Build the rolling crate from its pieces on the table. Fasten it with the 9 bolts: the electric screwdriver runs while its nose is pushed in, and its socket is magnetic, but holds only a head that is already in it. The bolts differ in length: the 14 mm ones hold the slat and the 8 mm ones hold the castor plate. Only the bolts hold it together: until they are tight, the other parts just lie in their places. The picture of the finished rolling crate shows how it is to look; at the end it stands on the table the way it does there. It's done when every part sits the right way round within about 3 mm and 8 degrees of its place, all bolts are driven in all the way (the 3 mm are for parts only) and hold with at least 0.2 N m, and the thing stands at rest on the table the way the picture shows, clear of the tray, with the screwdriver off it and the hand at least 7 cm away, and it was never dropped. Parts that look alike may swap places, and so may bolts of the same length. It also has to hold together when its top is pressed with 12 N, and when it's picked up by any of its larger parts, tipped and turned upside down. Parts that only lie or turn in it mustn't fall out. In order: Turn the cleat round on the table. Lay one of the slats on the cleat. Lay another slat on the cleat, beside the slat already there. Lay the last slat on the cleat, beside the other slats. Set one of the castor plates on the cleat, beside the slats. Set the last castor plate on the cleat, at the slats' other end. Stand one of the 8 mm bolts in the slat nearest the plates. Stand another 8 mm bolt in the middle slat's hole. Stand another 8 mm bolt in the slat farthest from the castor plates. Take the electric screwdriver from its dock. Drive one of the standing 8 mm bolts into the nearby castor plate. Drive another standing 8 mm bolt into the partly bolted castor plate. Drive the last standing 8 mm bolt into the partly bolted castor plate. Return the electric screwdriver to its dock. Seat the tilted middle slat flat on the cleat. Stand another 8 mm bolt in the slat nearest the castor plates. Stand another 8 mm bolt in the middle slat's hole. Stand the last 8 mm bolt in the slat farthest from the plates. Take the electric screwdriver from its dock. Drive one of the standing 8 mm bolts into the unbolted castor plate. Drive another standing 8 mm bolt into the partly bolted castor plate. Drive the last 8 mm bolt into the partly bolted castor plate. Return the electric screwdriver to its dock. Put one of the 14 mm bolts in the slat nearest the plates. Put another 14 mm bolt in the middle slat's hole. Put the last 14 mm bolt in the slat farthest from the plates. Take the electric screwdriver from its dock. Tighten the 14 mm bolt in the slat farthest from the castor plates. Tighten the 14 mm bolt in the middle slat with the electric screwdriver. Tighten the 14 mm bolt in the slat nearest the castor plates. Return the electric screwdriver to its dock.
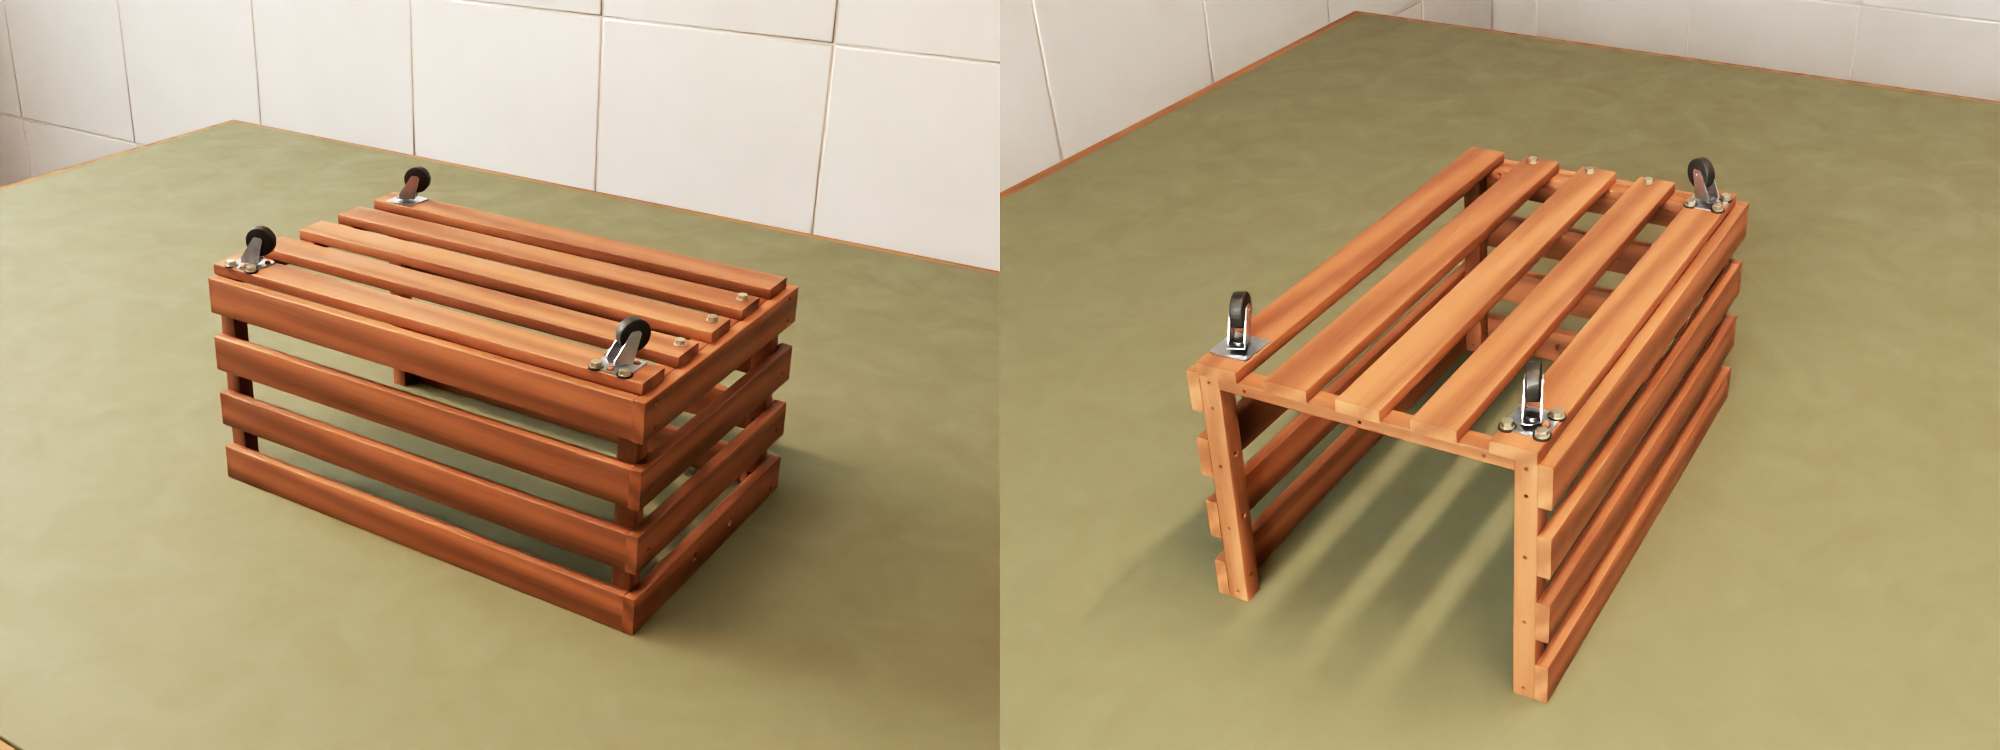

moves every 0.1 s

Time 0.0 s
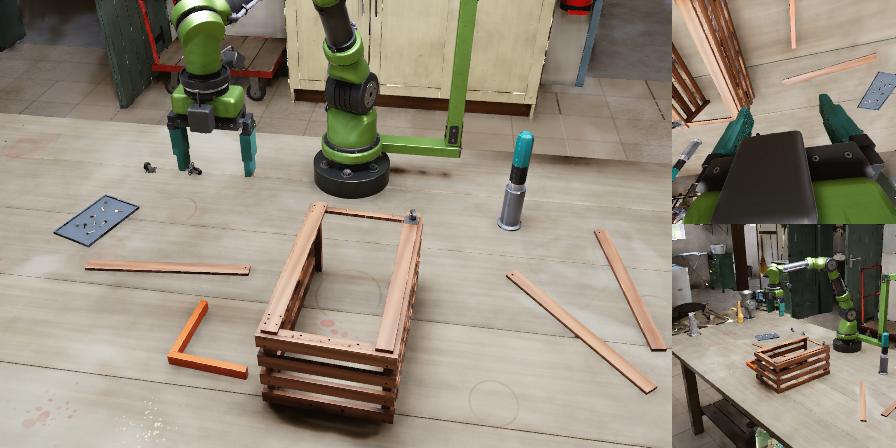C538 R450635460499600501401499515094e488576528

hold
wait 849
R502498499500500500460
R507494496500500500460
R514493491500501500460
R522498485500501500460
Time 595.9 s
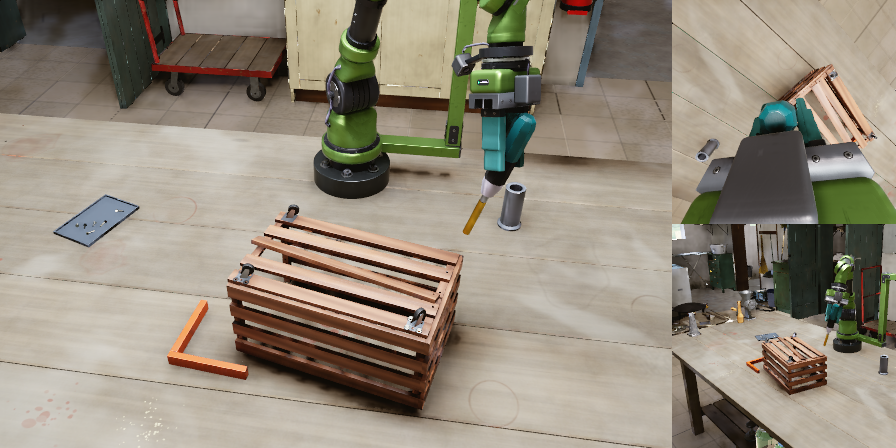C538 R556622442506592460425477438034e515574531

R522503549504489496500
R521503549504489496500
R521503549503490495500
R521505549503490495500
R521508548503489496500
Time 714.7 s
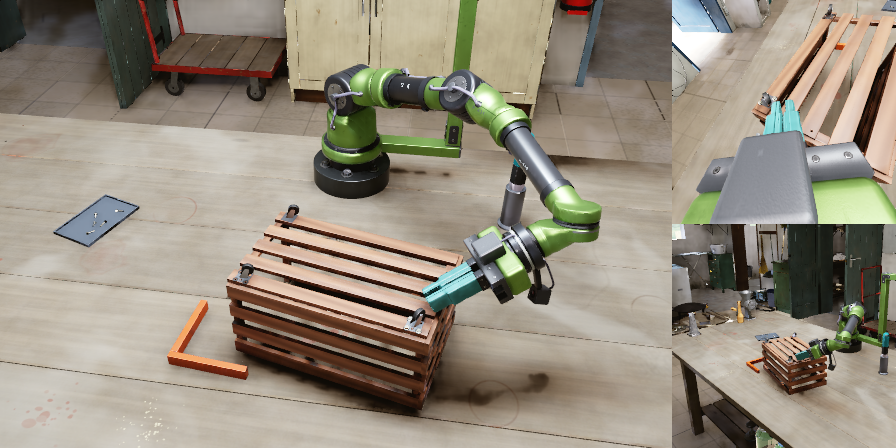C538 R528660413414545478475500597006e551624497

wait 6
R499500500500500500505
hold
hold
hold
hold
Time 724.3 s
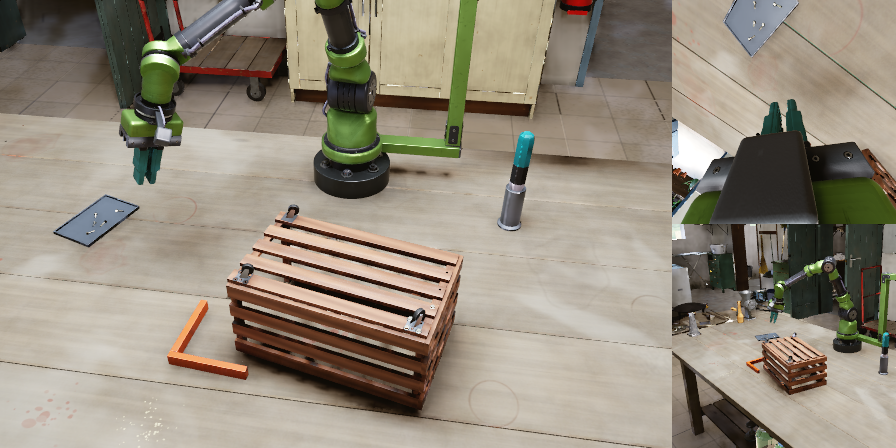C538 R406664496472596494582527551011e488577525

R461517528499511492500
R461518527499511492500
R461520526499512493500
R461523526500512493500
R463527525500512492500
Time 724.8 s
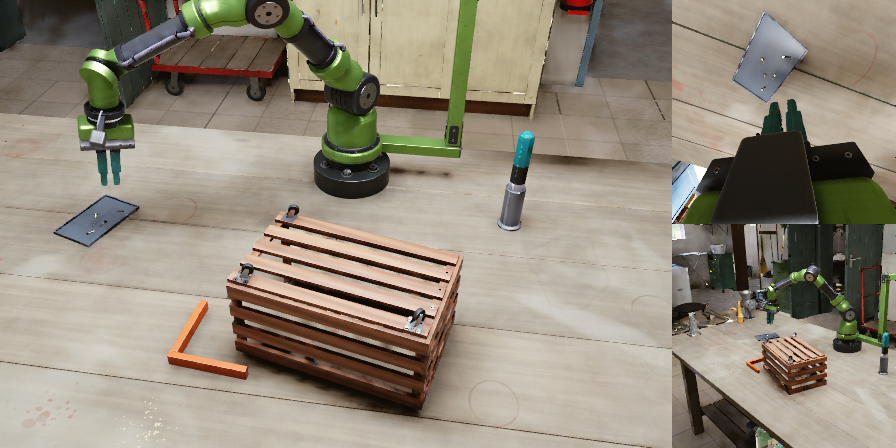C538 R384675511487599498594513531011e464591518

R467530523501513492500
R473532519501512493500
R480533515501510495500
R487529509501507497500
R494524504500504499500
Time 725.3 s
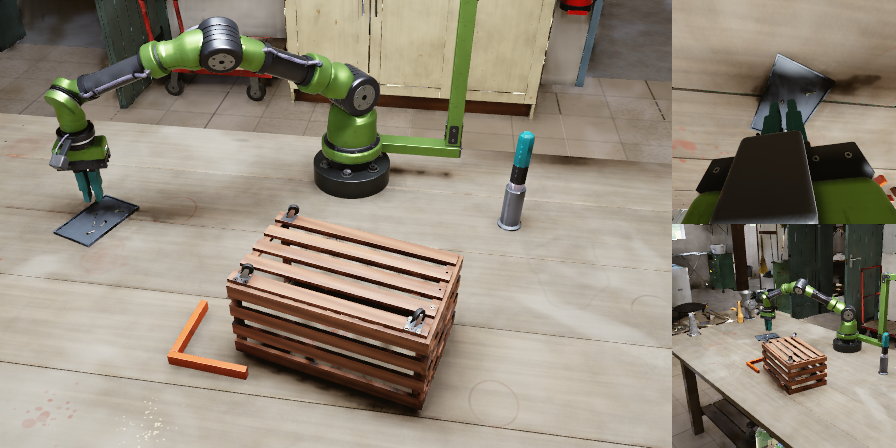C538 R370692520499600501599500511011e444610520

R497517502500501500500
R499510501
R499504500
hold
hold
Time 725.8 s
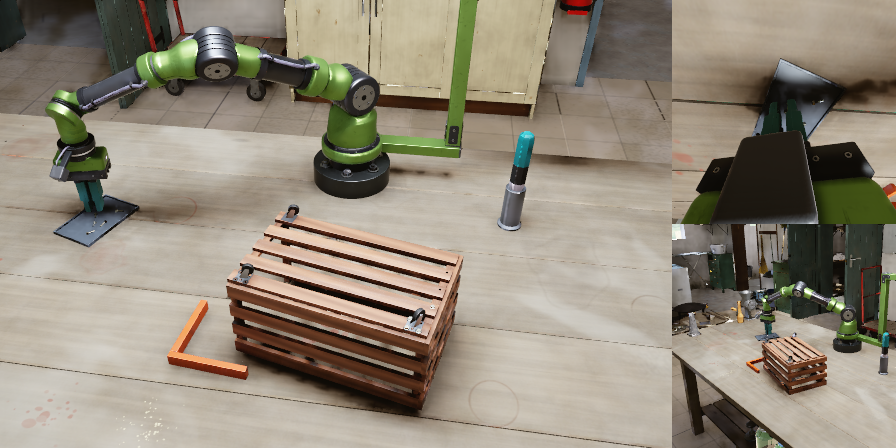C538 R369697521500600501599500510011e442613520

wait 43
R500501500
R501503500
R501505499
R500506499
R500505500
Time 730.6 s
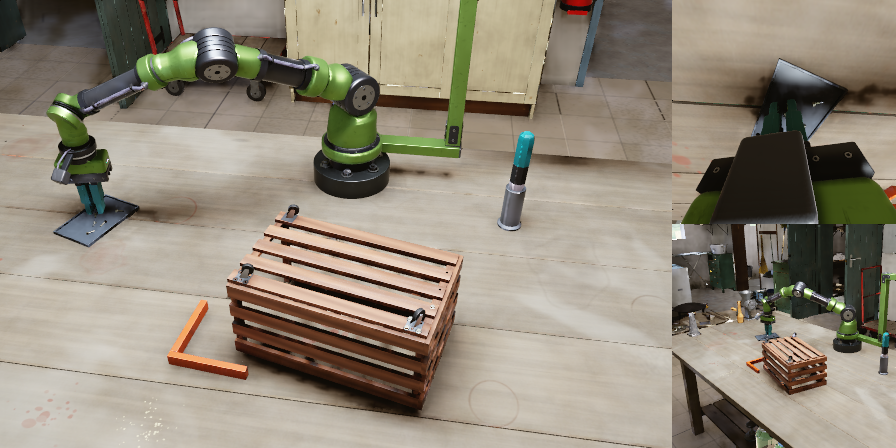C538 R369699520500600501599500510011e442614519

R500504501
hold
R500501500
R500500500500500500497
hold
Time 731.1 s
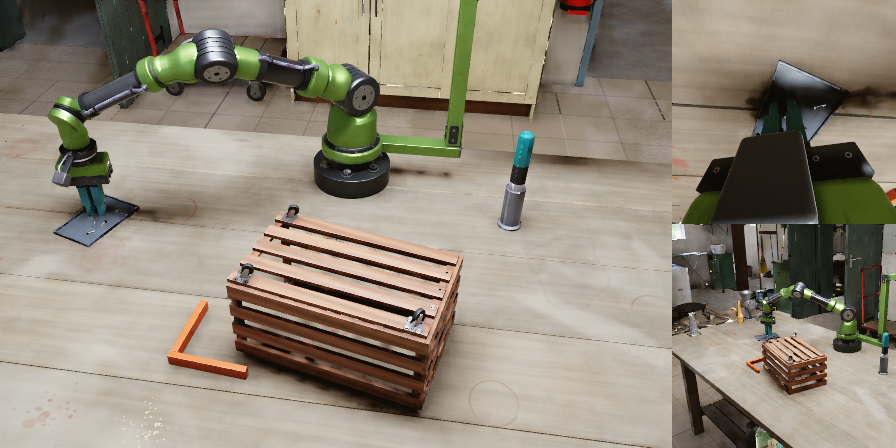C538 R369701521500600501599500510011e442615519

R500500500500500500497
R500500500500500500497
hold
hold
R500500500500500500504
hold
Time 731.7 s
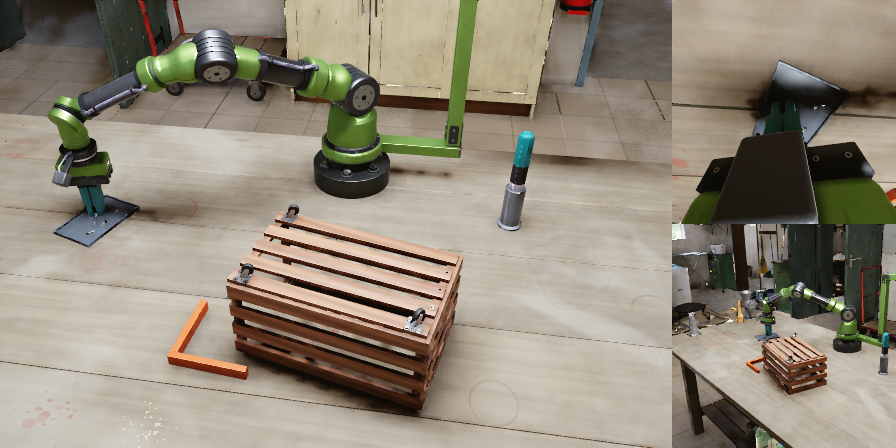C538 R369701521500600501599500510006e442615519

hold
hold
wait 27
R499499500
R499496500
R500492500
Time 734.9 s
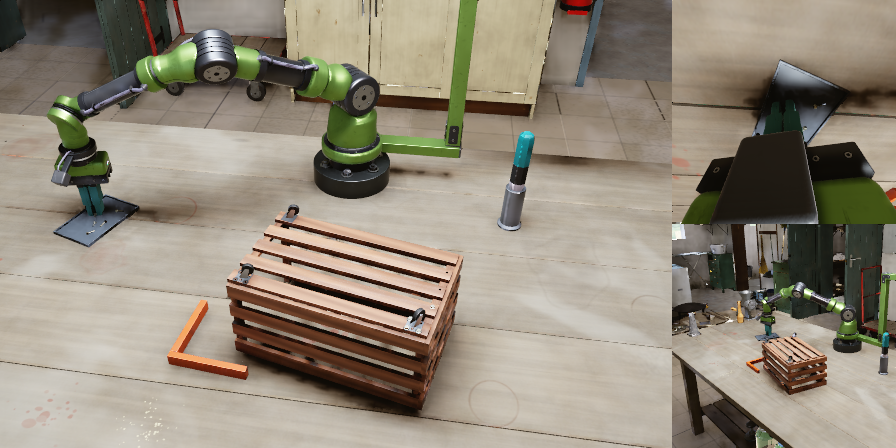C538 R369700521500600501599500510006e442614519

R502485499
R505478497500498501500
R512472493500494503500
R519469487500491506500
R526467482500489507500
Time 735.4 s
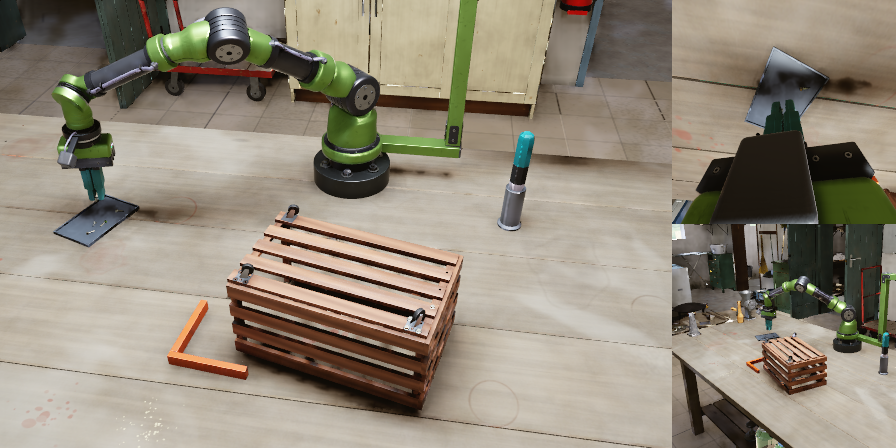C538 R374687517494600500598506518006e451603518

R532467479500489507500
R536470477501488508500
R538474476501488508500
R540478475501489507500
R541480475502489507500
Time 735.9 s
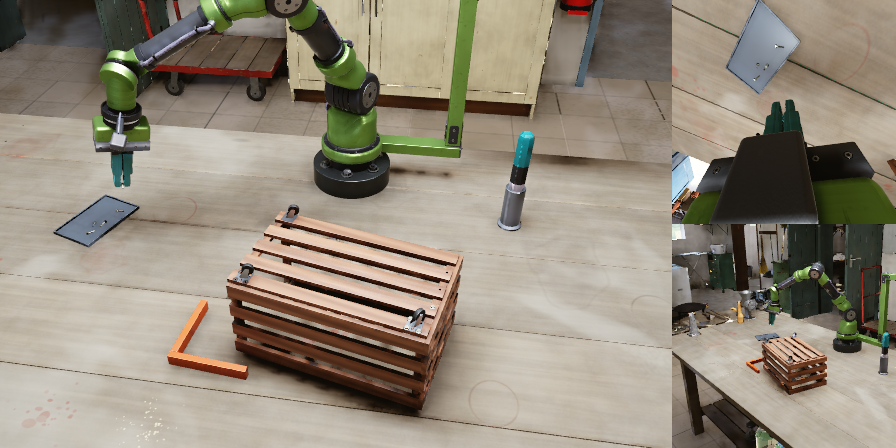C538 R395671505479598498589521540006e477583519

R542481475502489507500
R543482475503490507500
R543483475503490507500
R542484475503490507500
R542486474503490507500
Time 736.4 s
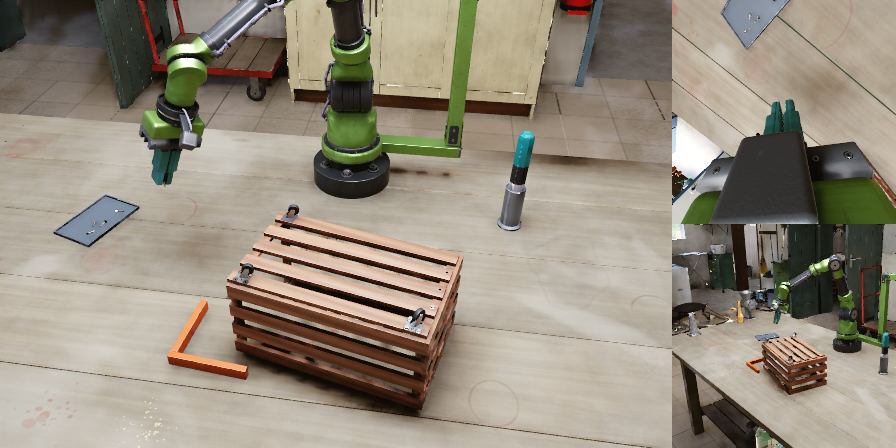C538 R418661491465593496575531558006e498573531

R542487472503490507500
R541487472503491507500
R541488473504491508500
R542489474504491508500
R543490475504491507500
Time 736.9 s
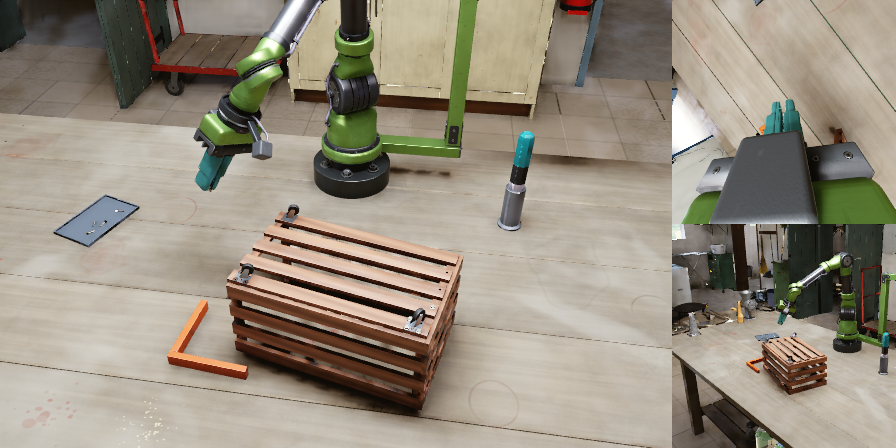C538 R442654476451587494557537573006e504571542

R543491475505491507500
R543491474505491508500
R544492474505491508500
R544493474505491508500
R544493474505491508500
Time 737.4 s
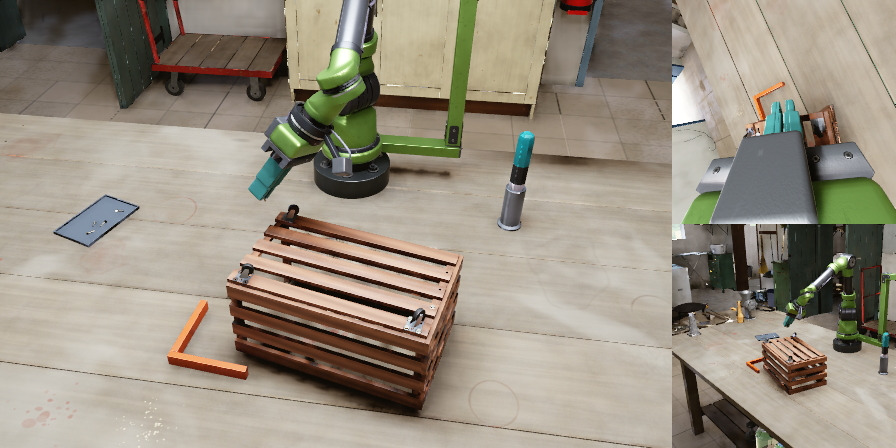C538 R467649462440579492538538585006e511572537

R543493474506491508500
R543493473506492508500
R544494472506492508500e524513478
R545495473507492508500
R544495473507492508500e522517476
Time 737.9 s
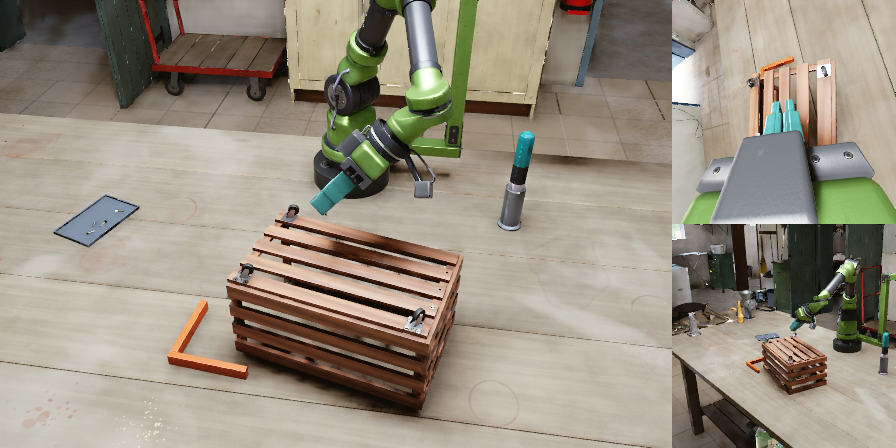C538 R491645447429570490518531593006e525578526

R545497473507492508500
R543500473508492509500
R545501473509491510500
R545502472509492510500
R544505472509492510500
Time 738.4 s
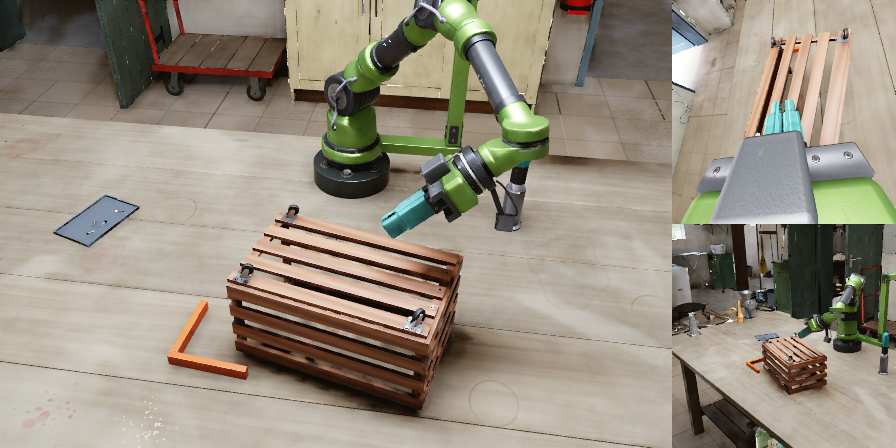C538 R517645433419558489499518598006e541595511

R540509474509492510500
R534513479510493510500
R525517485509494509500
R512520491505496506500
R503520495502498503500
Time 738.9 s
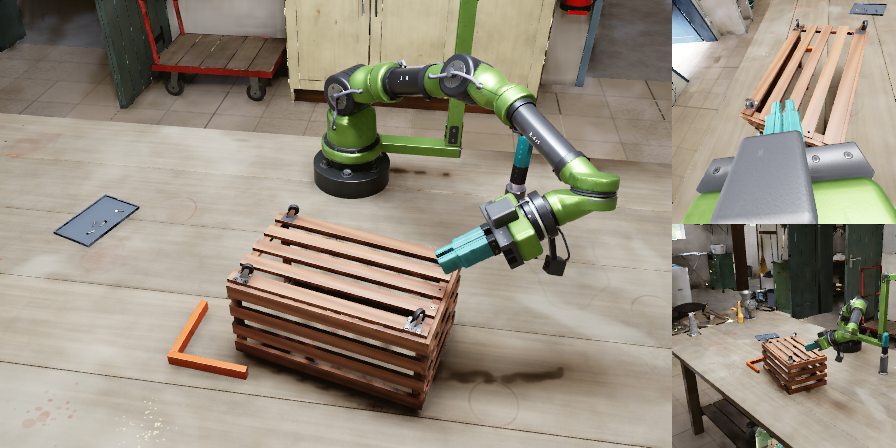C538 R533653423412545488487501599006e551618500

R498515497
R497509499
hold
R499500500
hold
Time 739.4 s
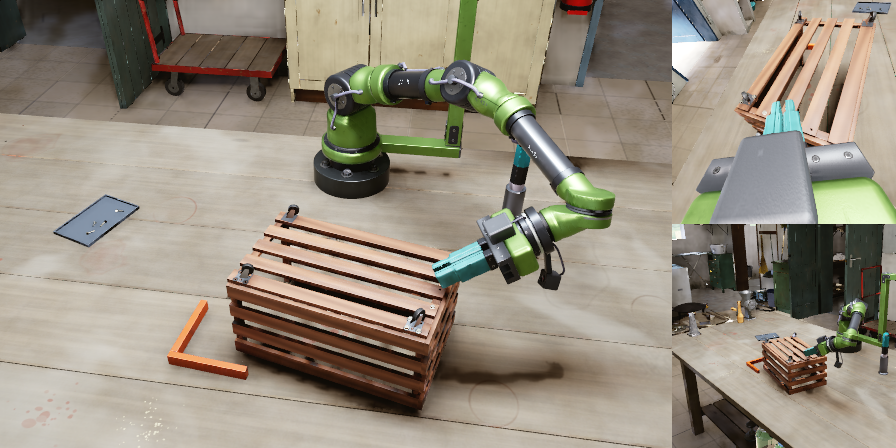C538 R532657422411545488486500599006e551620500

hold
hold
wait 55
R500502500
R500504500
R500505499
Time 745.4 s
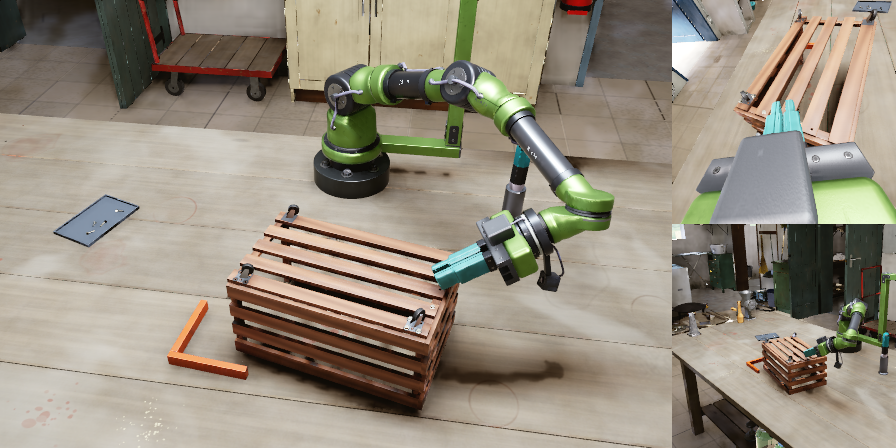C538 R532658422411545488486500599006e552620500

R501504499
R501503500
R500502500
hold
R499501500
R498501500
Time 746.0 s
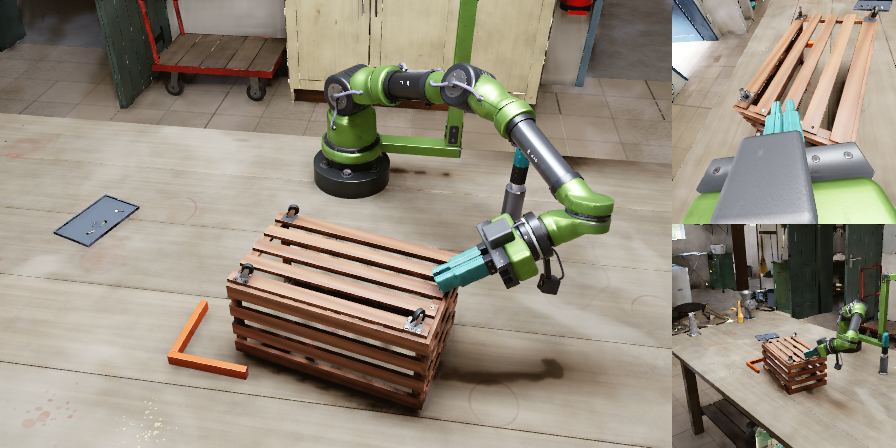C538 R532659422411545488486500599006e552621499

hold
R499502499
R499502499
R499501500
R498500500
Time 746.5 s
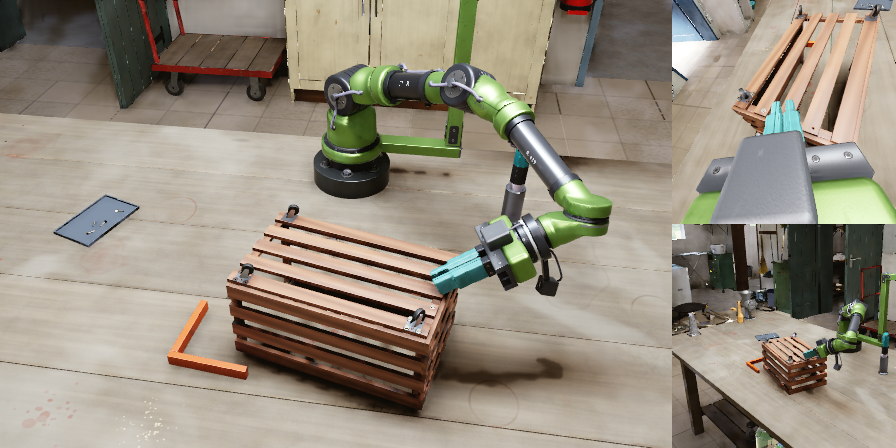C538 R532660422411545488486500599006e551621499

hold
R499500499
hold
R500501500
hold
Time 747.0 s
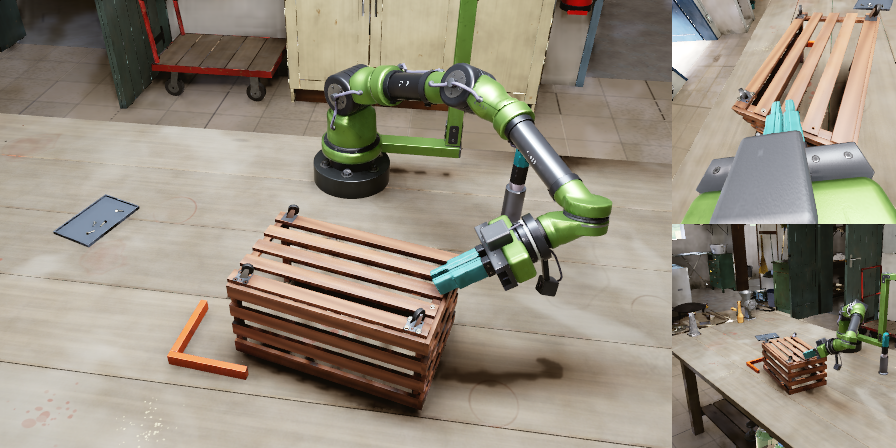C538 R532660422411545488486500599006e551621499

hold
hold
hold
hold
hold
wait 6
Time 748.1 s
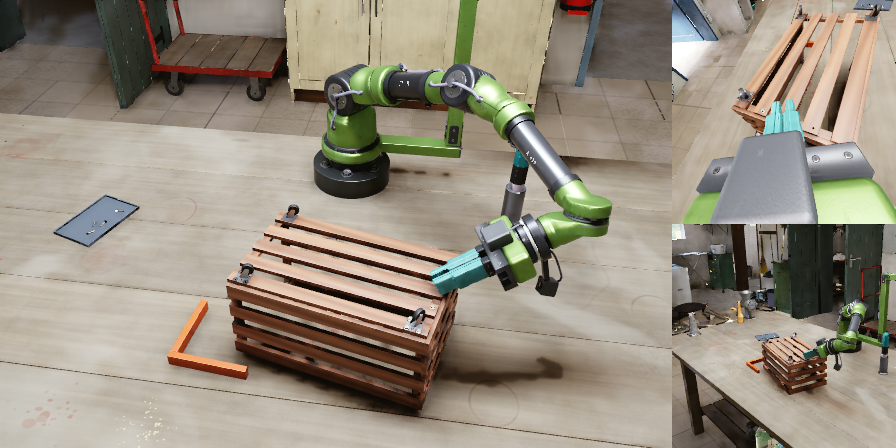C538 R532660422411545488486500599006e552621499

hold
hold
hold
hold
hold
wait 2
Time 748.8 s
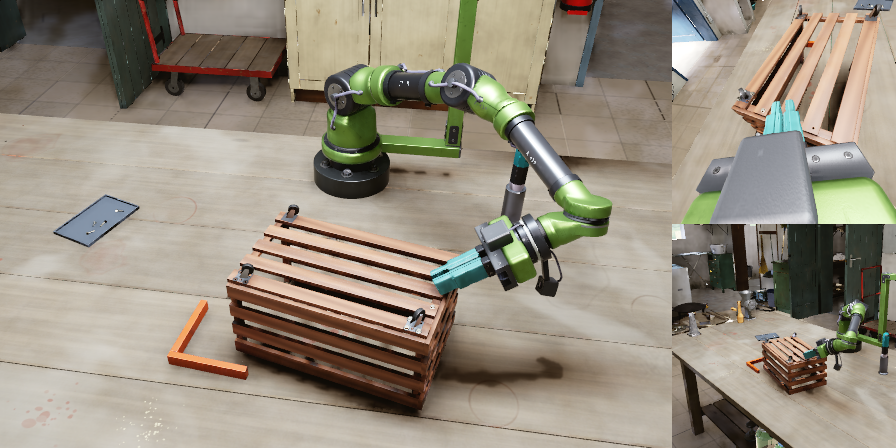C538 R532660422411545488486500599006e552621499

hold
hold
hold
hold
hold
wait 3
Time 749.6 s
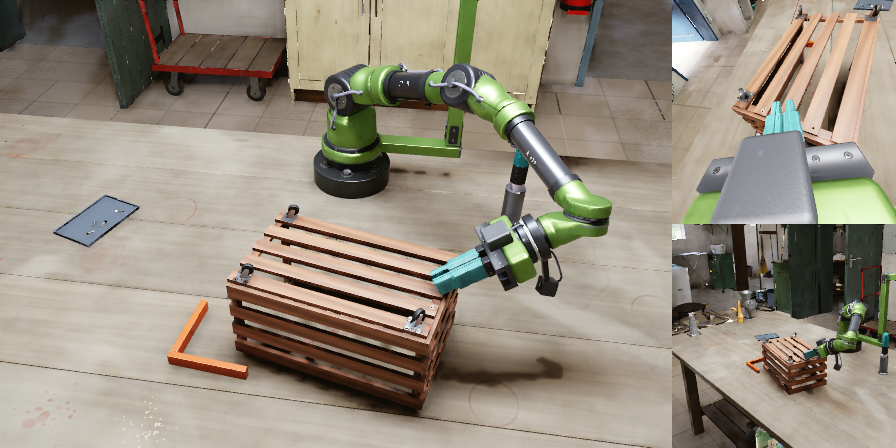C538 R532660422411545488486500599006e552621499

hold
hold
hold
hold
hold
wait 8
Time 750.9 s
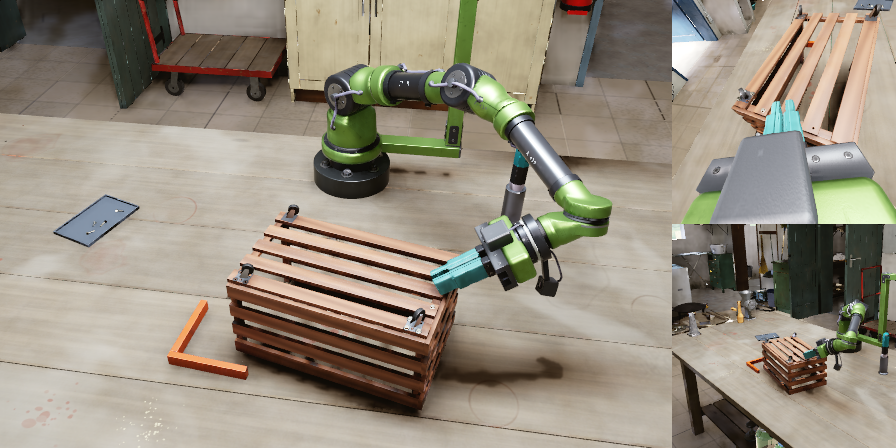C538 R532660422411545488486500599006e552621499

hold
hold
hold
hold
hold
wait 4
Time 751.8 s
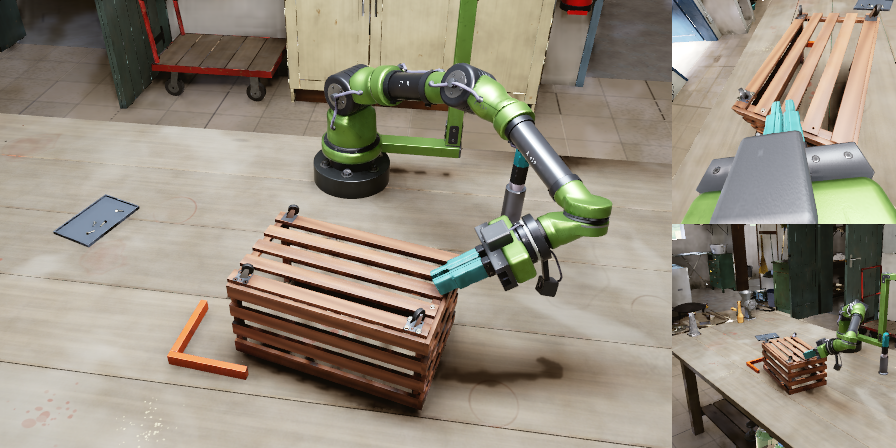C538 R532660422411545488486500599006e552621499

hold
hold
R500501500500500500514
R500501500500500500505
hold
hold
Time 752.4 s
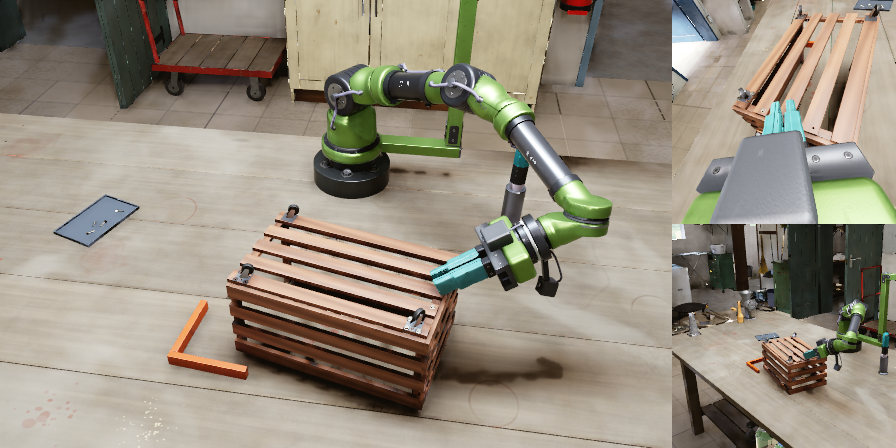C538 R532660422411544488486500599008e552621499

hold
R500500500500500500494
hold
hold
R500500500500500499497
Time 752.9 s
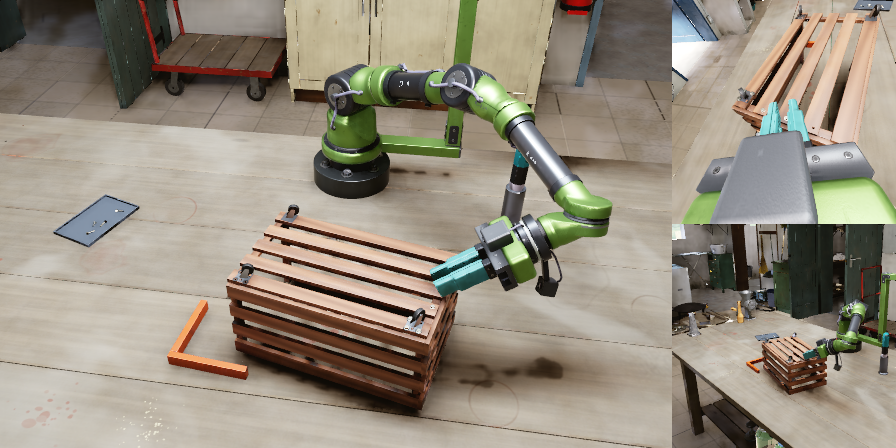C538 R532660422411544488486500599014e552621499

hold
hold
R499500500500500500507
hold
hold
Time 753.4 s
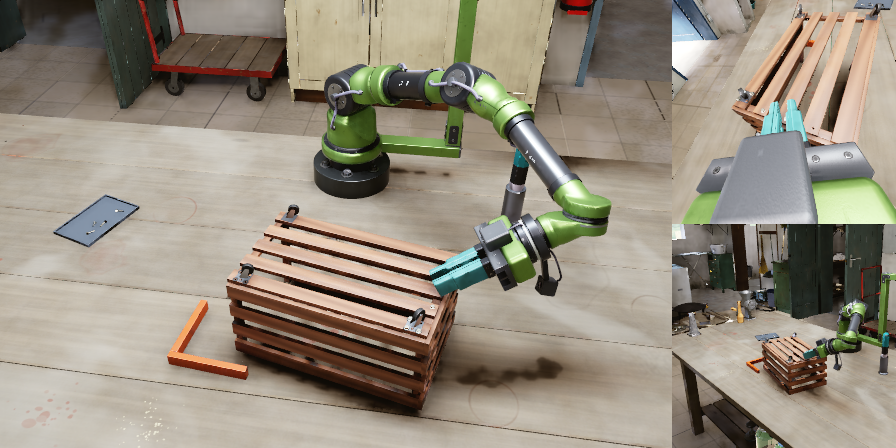C538 R532660422412545488486500599011e551621499

hold
hold
hold
hold
hold
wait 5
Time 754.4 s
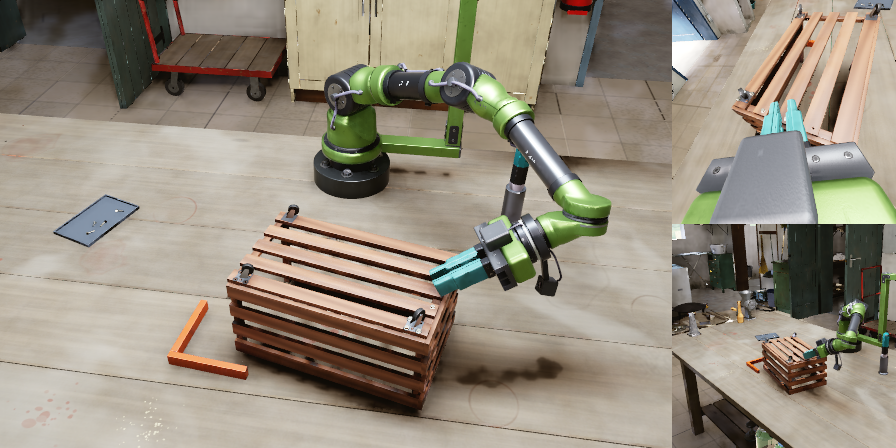C538 R532660422412545488486500599011e551621499

hold
hold
hold
hold
hold
hold
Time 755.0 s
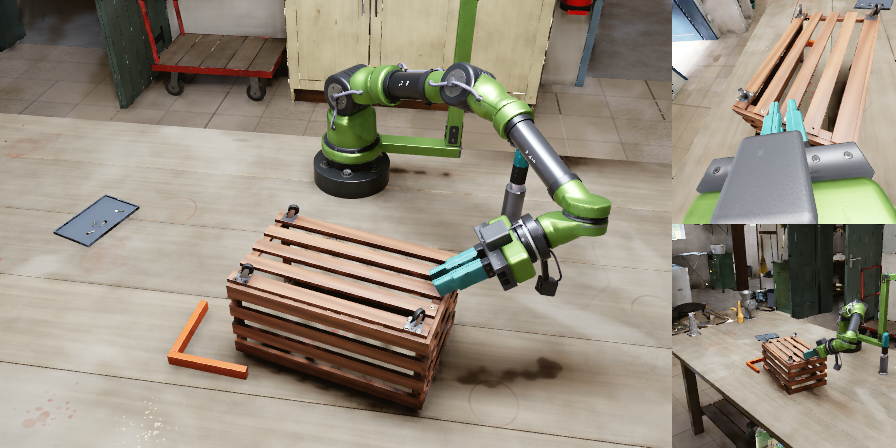C538 R532660422412545488486500599011e551621499

hold
hold
hold
hold
hold
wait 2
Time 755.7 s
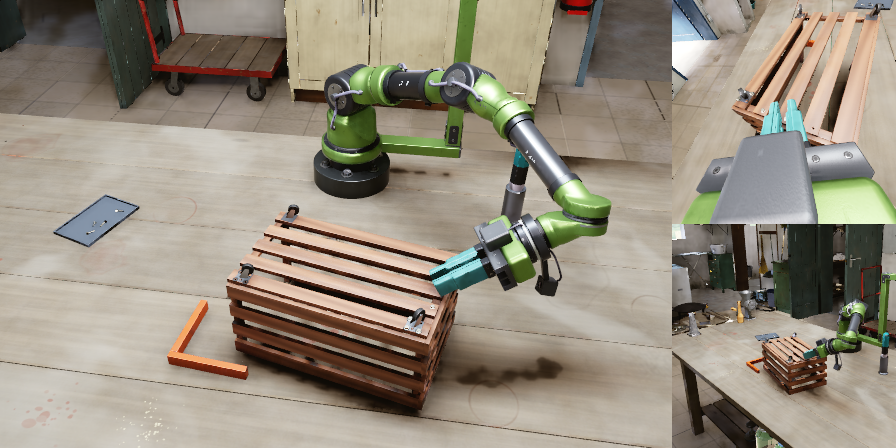C538 R532660422412545488486500599011e551621499

hold
hold
hold
hold
hold
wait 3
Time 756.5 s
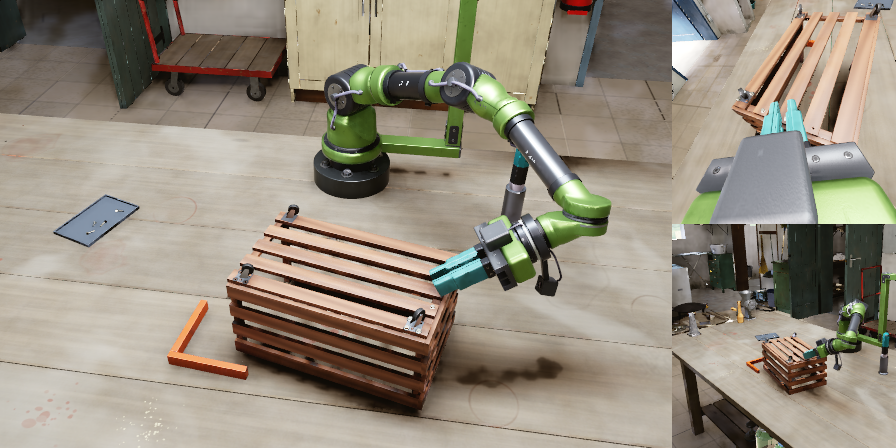C538 R532660422412545488486500599011e551621499

hold
hold
hold
hold
hold
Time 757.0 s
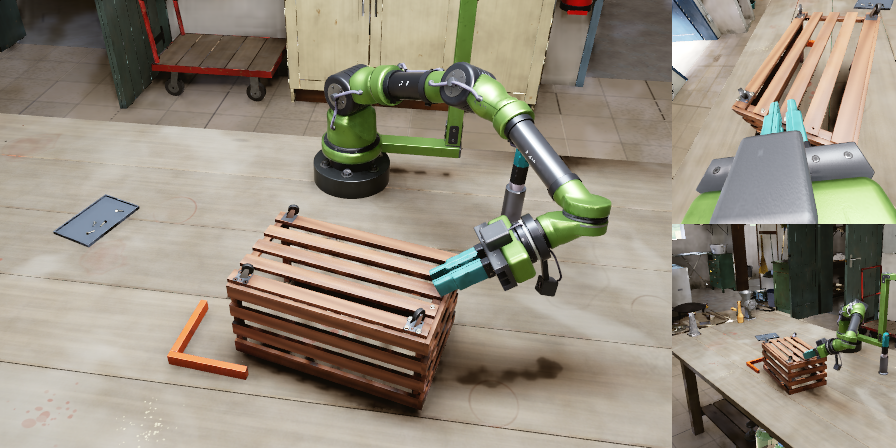C538 R532660422412545488486500599011e551621499

hold
hold
hold
hold
hold
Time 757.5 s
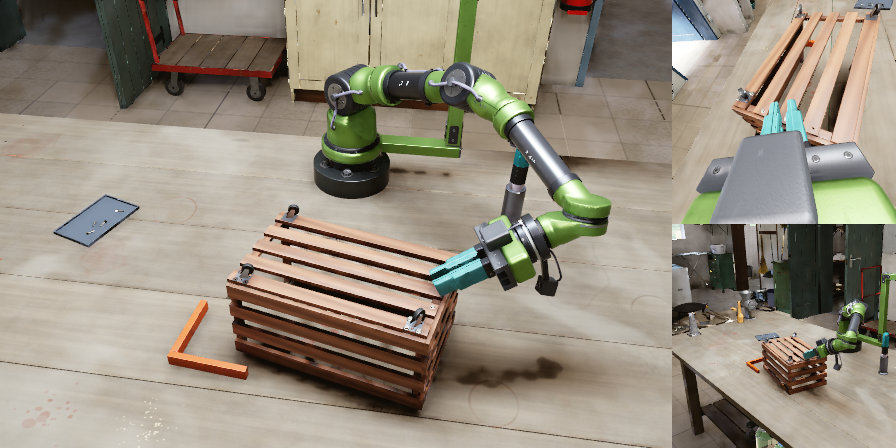C538 R532660422412545488486500599011e551621499

hold
hold
hold
hold
R503497500
R507492500
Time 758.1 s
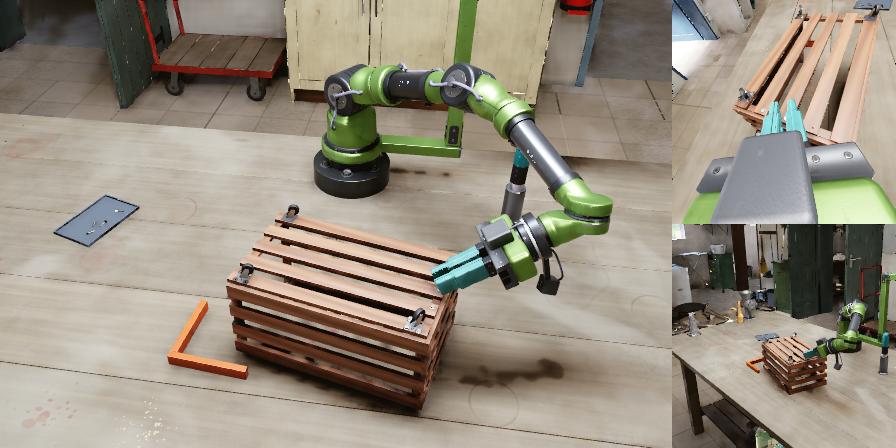C538 R533659422412545488486500599011e551621499

R505487501
R498483503498501499500
R489482506495503496500
R482483510493505493500
R473484516491506491500
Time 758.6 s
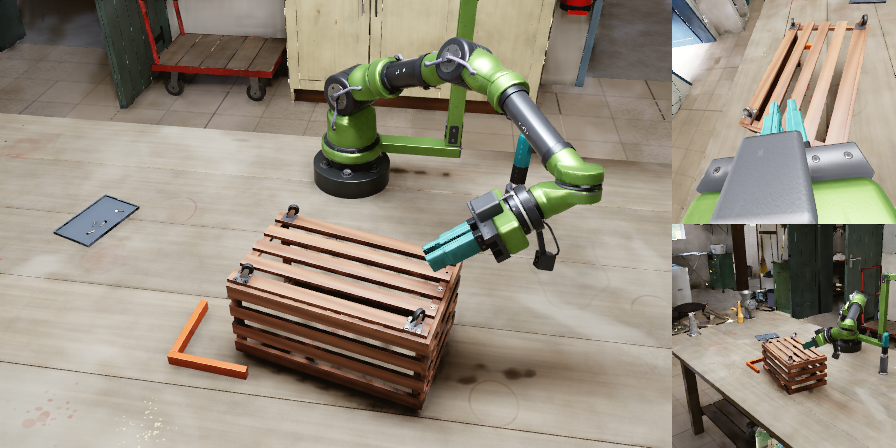C538 R527650426415551488492509599011e549611503

R463487521489507490500
R458490524489508489500
R458492524490509490500
R457495524491509491500
R456497524491509491500
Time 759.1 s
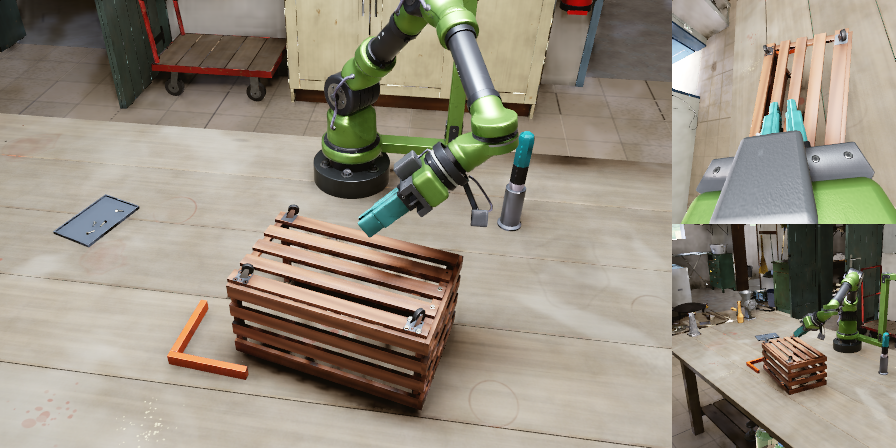C538 R504646438424564489510528595011e535587516

R456499525491509490500
R456500526492509491500
R456501527493509492500
R457501526493509492500
R457502525493510491500
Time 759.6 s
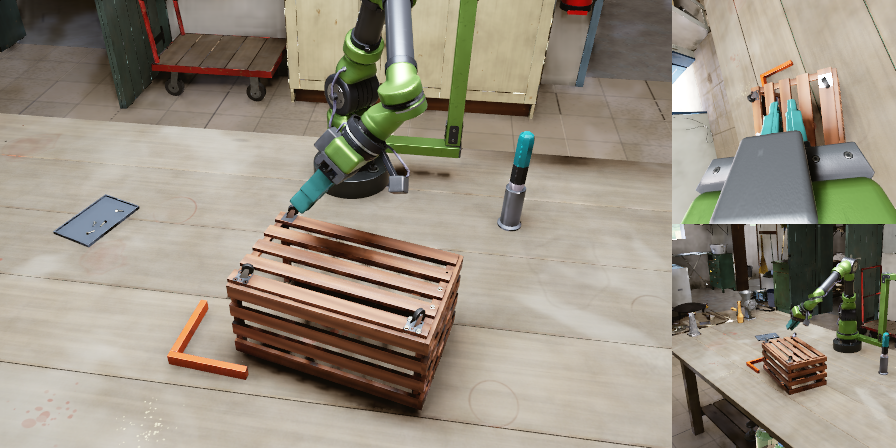C538 R479646452435575490532539587011e518575529

R457504525494510491500
R456506525494510492500
R456507526494509493500
R456507526495510492500
R456507525495510492500
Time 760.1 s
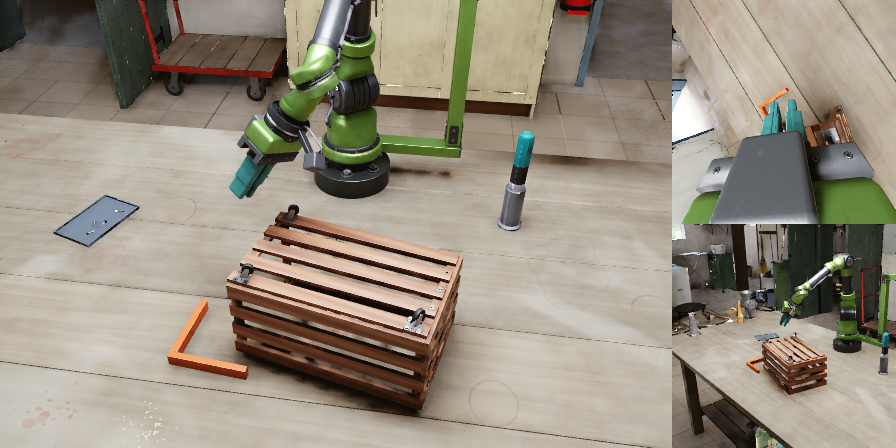C538 R454650466446584493554540574011e507571538

R456507524495510492500
R457508525495510492500
R457510526495510493500
R458511525496510493500
R458511525496511493500
